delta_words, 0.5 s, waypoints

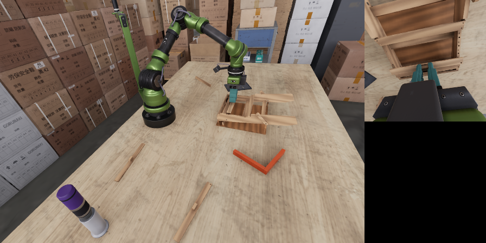R 203 411 701, 0 100 0, -41 0 -91, 17. Camera 504, -6 60 80, 100 10 0

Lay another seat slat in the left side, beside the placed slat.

R down 5 close 17
